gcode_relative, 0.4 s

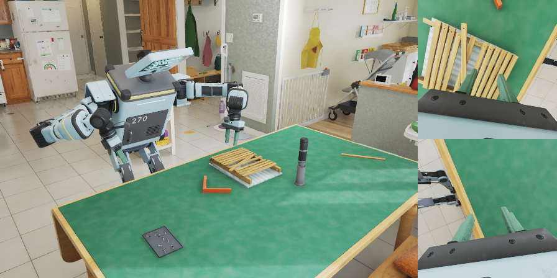R 438 -305 183, 6 34 -94, 99 -14 1, 60. L 539 257 146, 3 -15 -99, -99 -14 0, 46. Base. Camera 1723 -812 804, -73 57 -37, 62 79 0

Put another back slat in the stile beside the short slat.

T1 G91 G1 X0.0 Y0.1 Z-0.5
T2 G91 G1 X63.8 Y-30.0 Z-26.3 A6.4 B1.4 C5.8 S42.1
